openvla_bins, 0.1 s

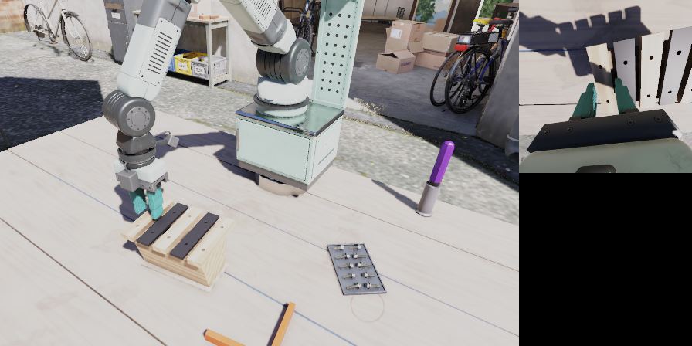R -243 78 723, -2 84 54, 91 23 -33, 35. Camera 596, 2 -85 -53

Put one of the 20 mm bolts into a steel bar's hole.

136 126 124 134 121 121 94
